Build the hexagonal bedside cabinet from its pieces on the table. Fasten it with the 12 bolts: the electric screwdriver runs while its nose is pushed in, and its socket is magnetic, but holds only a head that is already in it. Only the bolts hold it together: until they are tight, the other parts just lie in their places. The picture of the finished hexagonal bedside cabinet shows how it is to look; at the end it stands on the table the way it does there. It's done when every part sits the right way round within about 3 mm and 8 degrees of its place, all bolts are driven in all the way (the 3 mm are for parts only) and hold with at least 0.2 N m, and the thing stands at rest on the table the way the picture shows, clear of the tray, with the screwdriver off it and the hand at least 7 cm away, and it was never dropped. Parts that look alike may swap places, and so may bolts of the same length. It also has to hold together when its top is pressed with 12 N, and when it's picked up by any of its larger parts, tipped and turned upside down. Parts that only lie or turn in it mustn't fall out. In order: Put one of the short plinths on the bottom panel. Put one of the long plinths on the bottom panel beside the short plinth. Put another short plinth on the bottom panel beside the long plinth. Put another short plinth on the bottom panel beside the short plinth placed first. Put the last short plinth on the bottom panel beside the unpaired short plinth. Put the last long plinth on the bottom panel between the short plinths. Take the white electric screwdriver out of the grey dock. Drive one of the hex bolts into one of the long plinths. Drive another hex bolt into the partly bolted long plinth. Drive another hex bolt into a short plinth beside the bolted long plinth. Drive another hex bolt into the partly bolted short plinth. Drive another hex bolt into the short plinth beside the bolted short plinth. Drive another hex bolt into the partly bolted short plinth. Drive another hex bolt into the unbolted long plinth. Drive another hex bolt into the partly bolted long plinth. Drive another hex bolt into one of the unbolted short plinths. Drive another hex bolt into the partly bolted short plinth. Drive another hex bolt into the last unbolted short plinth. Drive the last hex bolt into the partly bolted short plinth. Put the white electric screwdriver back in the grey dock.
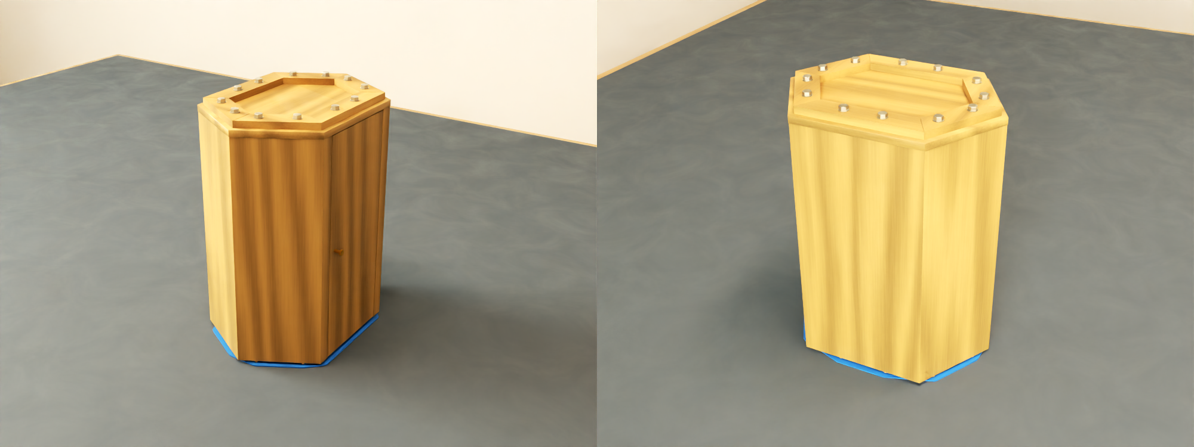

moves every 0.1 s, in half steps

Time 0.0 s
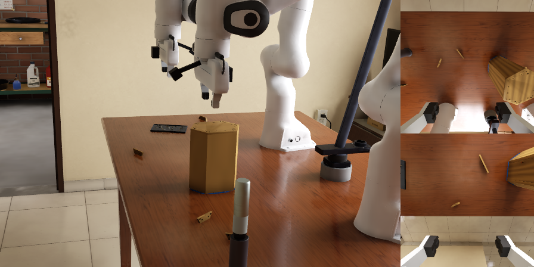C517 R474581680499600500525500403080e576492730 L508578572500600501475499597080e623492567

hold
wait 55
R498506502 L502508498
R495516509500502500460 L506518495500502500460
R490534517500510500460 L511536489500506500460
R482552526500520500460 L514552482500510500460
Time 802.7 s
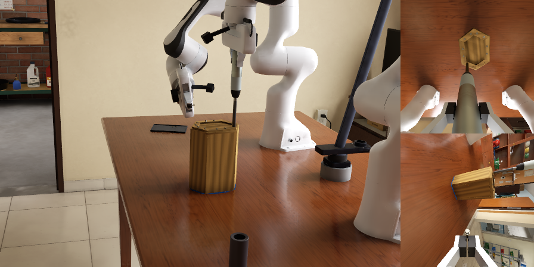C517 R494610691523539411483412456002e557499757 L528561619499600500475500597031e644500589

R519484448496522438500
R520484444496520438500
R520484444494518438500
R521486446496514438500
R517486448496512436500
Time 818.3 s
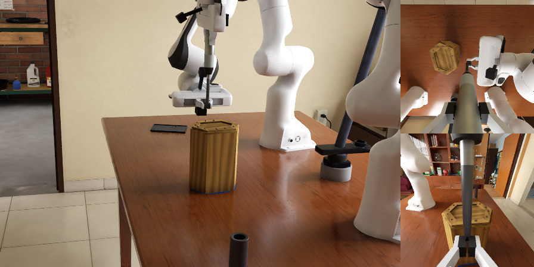C517 R508600649525510404403499475002e546502753 L508550649499600500475500597031e613499591

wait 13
R500500500500500500514
R500500500500500500507
hold
hold
hold
hold
hold
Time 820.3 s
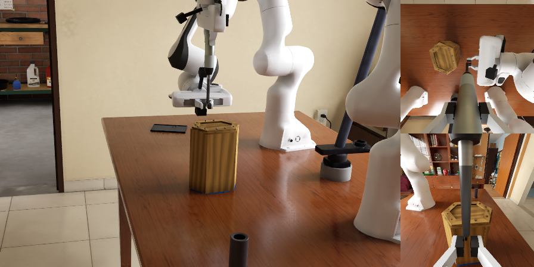C517 R508600649525510404403499475009e546502753 L508550649499600500475500597031e613499591

hold
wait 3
R499498506
R497498514
R491500531500498504500 L501500494
R487504550501498510500 L507502487
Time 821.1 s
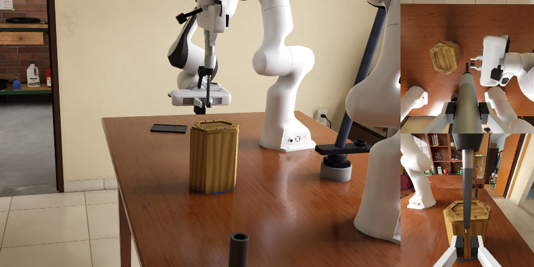C517 R507600653525511404403497475009e547502754 L508551649499600500475500597031e613499590

R482508564505496526500 L514500482
R483510568506494542500 L523500474
R484512564509492547500 L527508467e510480439
R487514554508492541500 L527510467e532490475
R490512543506492536500 L529504469
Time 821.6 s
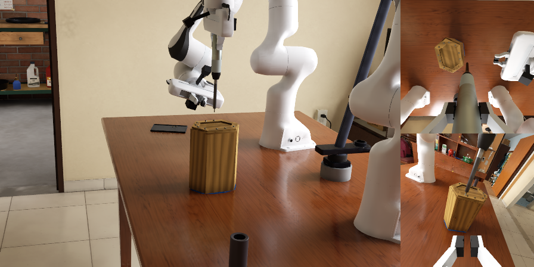C517 R503603669524525406411466468009e557498754 L514553641499600501475499597031e617495580

R492512539505492532500 L529498467
R491514547508490537500 L534502460
R486518560511484549500 L547508449
R481520570512480557500 L553508446
R478520577512476559500 L543508451
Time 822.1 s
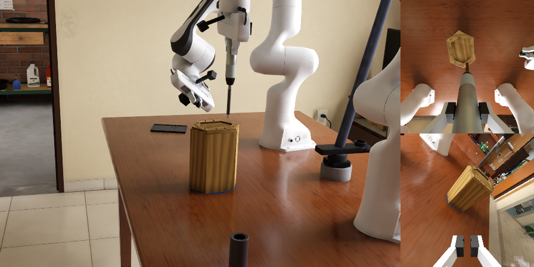C517 R499607685523542412438436454009e562498758 L525554630498600501475499597031e637497586

R478522577512474557500e521500512 L531506465498500500500
R479524574514472555500 L520504478
R483526574514470555500 L511500489
R483524574513468553500e515500509
R481524574515464551500
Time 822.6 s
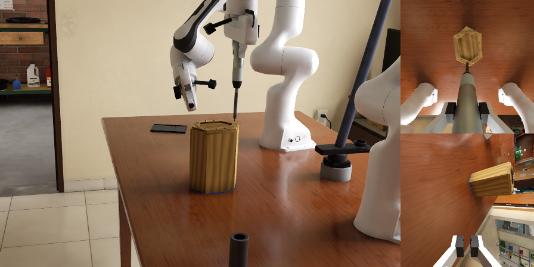C517 R495613705520562424491424436009e567498762 L529555625498600500475499597031e644499587

R480524576515462551500 L500498500
R478524579515460549500e504500500
R478524577517458547500
R477524575517458545500
R482524576516456541500
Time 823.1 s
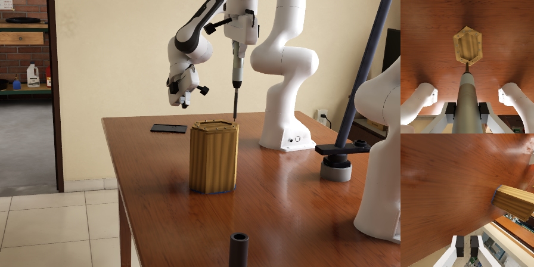C517 R489620725515578440548441435009e568498763 L529555625498600500475499597031e644499587

R483526576518452538500e493498493
R481528574520452538500
R479530572520450536500
R479530572519448532500
R477530573519448530500
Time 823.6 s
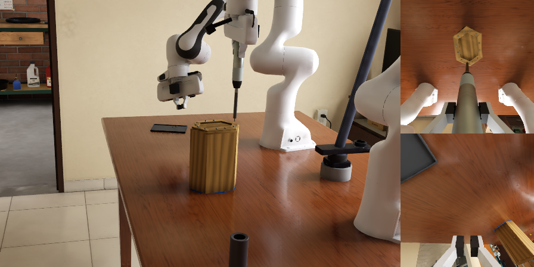C517 R484627745511591460588472461009e565499764 L529555625498600500475499597031e644499587

R475530575521446528500
R478532577523446526500
R479534574522444524500
R479538572522444522500
R483542570524444520500
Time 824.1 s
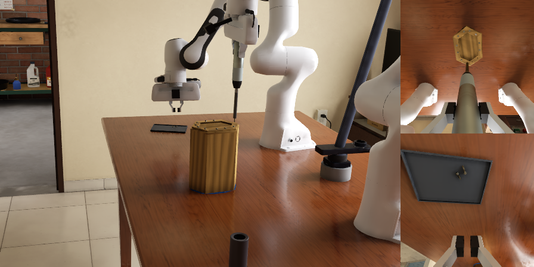C517 R478636764505598481600497508009e560503770 L529555625498600500475499597031e644499587

R484546566524444516500
R486550560525442514500
R487554548521452510500
R491556529515470507500
R493550515508486503500
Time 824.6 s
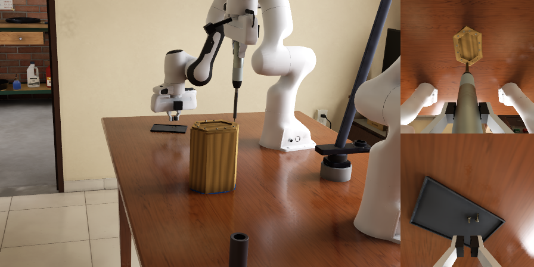C517 R475650777500600499588501547009e551511778 L529555625498600500475499597031e644499587

R498538504
R500522500502500500500
hold
hold
hold
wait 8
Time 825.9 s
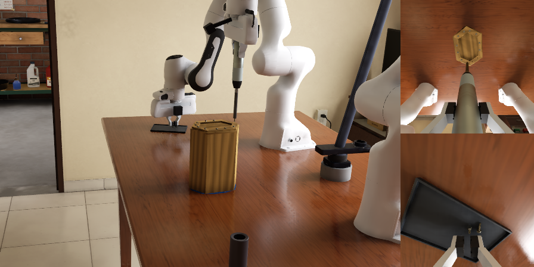C517 R475653777500600500588500548009e547514779 L529555625498600500475499597031e644499587

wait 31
R500500500500498500500
R500502498500496500500
R497504494500494500500
R495504492500492500500
R495502492500492500500
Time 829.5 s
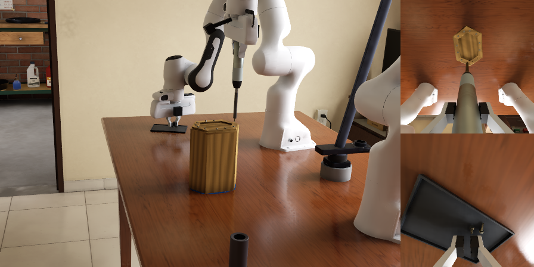C517 R475654776500600500586500552009e547515780 L529555625498600500475499597031e644499587

R496504496
R498506498500498500500
R500508500
R500506500
R500504500
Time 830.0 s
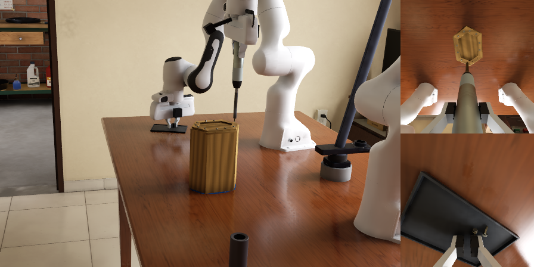C517 R474655776500600500584500554009e546516780 L529555625498600500475499597031e644499587

R500502500
hold
hold
R500504498
hold
R498504496
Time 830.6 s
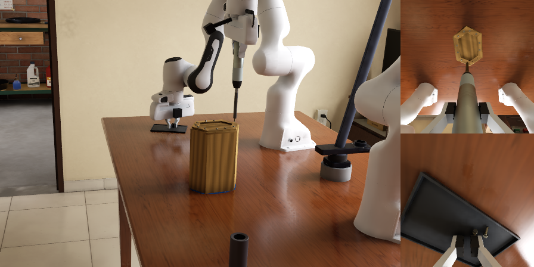C517 R474656775500600500585500553009e545516780 L529555625498600500475499597031e644499587

hold
R498504496
R498502498
R498502496
hold
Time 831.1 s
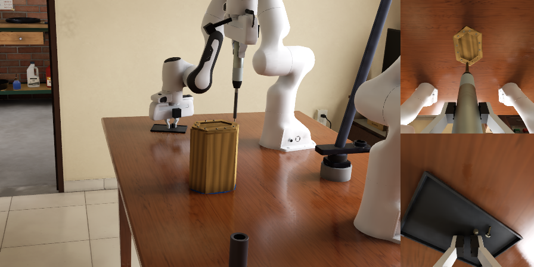C517 R473656775500600500585500553009e545516780 L529555625498600500475499597031e644499587

hold
hold
R500500500
R500496500
R502492504
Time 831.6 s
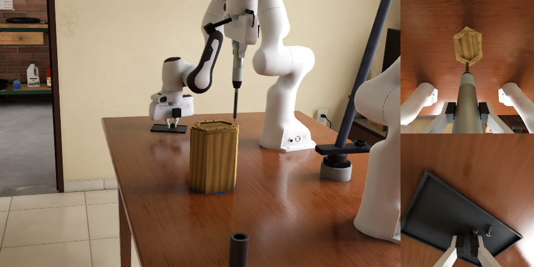C517 R473655775500600500584500553009e545516780 L529555625498600500475499597031e644499587

R505490508
R509492509
R509496505
R504498504
hold
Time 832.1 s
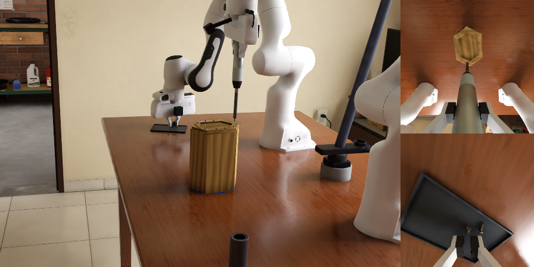C517 R475654776500600500584500554009e547515780 L529555625498600500475499597031e644499587

hold
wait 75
R502504498500496500500 L500500500
R502510498500492500500 L500504502
R502512498500492500500 L500506502
R500508500 L500504500
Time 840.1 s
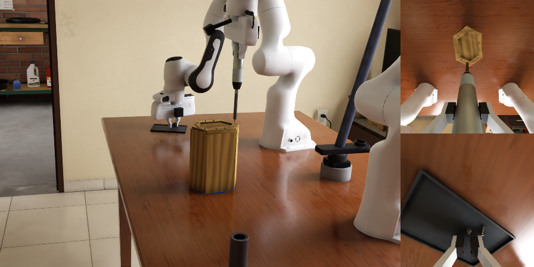C517 R475655776500600500582500557009e546516780 L529556625498600500475500597031e644499587

R500504500 L500504498
R502504498 L500506500
Re503504506 L500506502
R500502500 L500506500
hold
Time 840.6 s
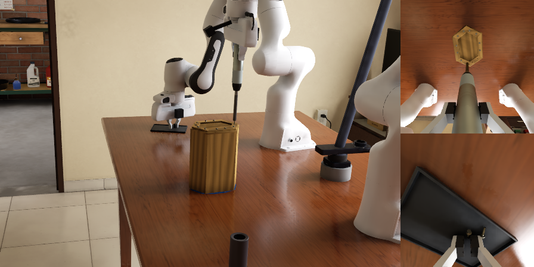C517 R475656776500600500582500557009e546517781 L529558625498600500475500597031e644499587

R500502500
hold
hold
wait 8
L502500500
L502494500
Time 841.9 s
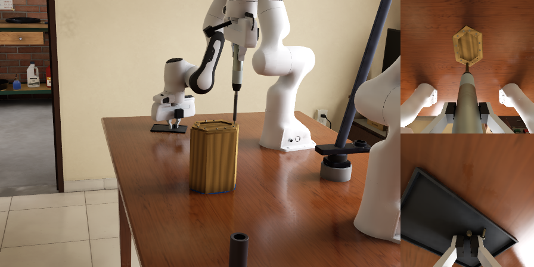C517 R475656776500600500582500557009e546517782 L529557625498600500475500597031e644499587

L502494500
hold
L502498502
L502500502
L500504500
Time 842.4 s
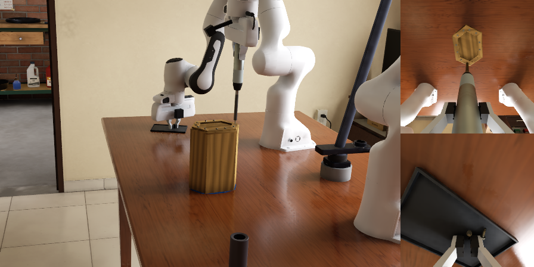C517 R475656776500600500582500557009e546517782 L529557626498600500475499597031e644499587

L498506500
L500504500
hold
hold
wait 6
L500502498
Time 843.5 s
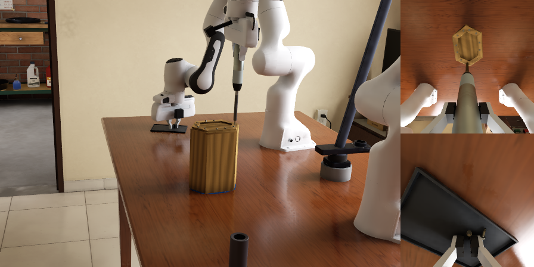C517 R475656776500600500582500557009e546517782 L529557626498600500475500597031e644499587

L500496498
L500492500
hold
L500498500
L500502498
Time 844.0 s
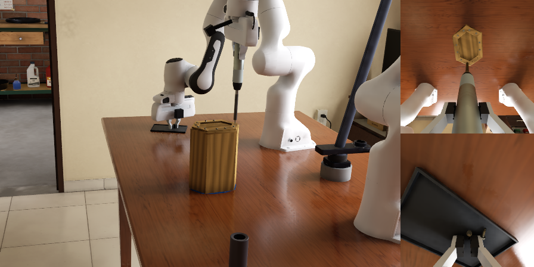C517 R475656776500600500582500557009e546517782 L529557625498600500475500597031e644499587

L500504500
L500506502
L500506502
hold
hold
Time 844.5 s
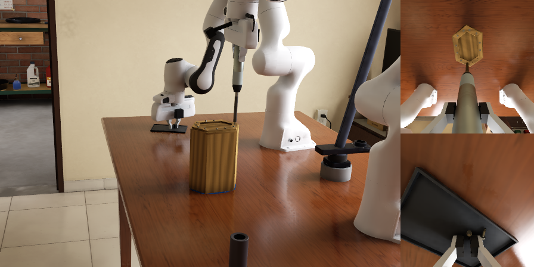C517 R475656776500600500582500557009e546517782 L529558625498600500475500597031e644499587

hold
hold
hold
L500498500502500498500
hold
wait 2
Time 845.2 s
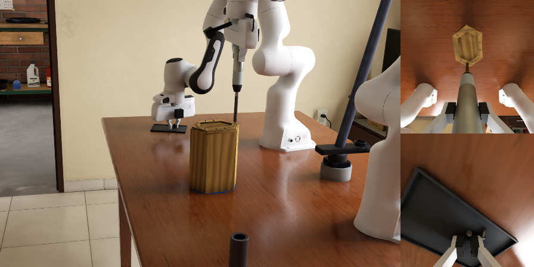C517 R475656776500600500582500557009e546517782 L529558625499600500475500597031e644499587

hold
hold
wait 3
R500500500500500500497 L500500500
L502504500
L502506500
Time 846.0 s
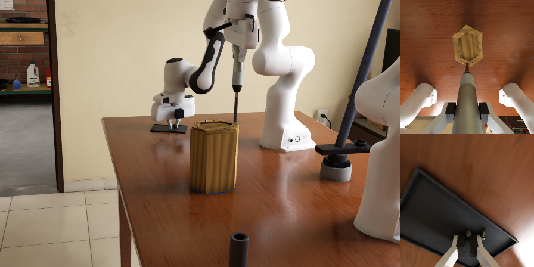C517 R475657776500600500582500557002e546517782 L529559625498600500475499597031e644499587

R500500500500500500497 L502508500
L500508500
L500508498
R500500500500500500507 L500508500
hold
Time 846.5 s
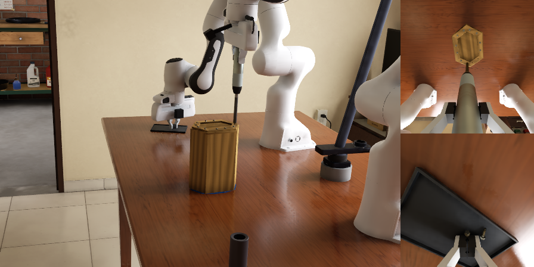C517 R475656776500600500582500557002e546517782 L529560625498600500475499597031e644499587

hold
hold
hold
L502508498
R500494500
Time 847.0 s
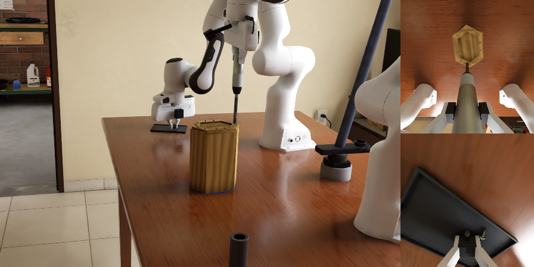C517 R475656776500600500582500557002e546517782 L529560625498600500475500597031e644499587

R500486500
R500474498498504500500
R500460496496510498500
R502446484490524497500
R508442463483542492500 L502508502
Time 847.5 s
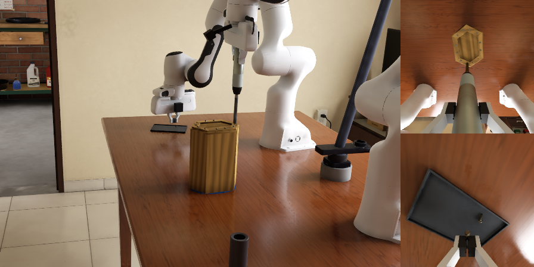C517 R476648774501600496587501550002e551511778 L529560625498600500475499597031e644499587

R511446447479554488500
R512452437474558484500
R515458432474558482500
R517462430476558478500e527482485
R519464428478556476500
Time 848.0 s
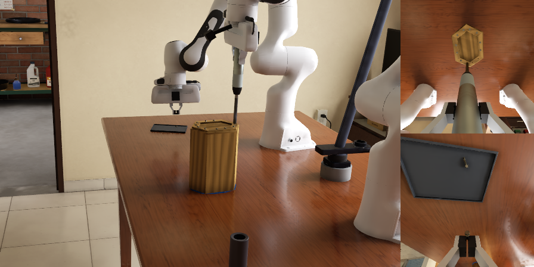C517 R479637760506597477600495505002e559504771 L529560625498600500475499597031e644499587

R519468428477556474500
R519470428477556470500
R517470430477554468500
R517468430479552466500
R519468428480552464500 L500508500
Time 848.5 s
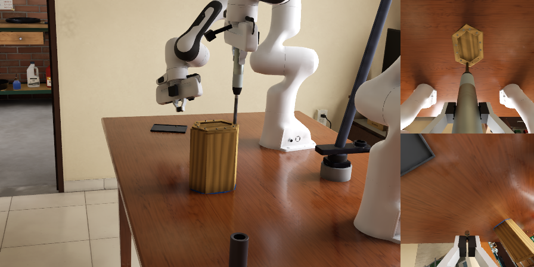C517 R484628740512587452582464455002e563501766 L529560625498600500475500597031e644499587

R519468428480550460500
R519470428480548458500
R519470428481546456500
R517472424483544453500 L500508500
R517474424483542451500
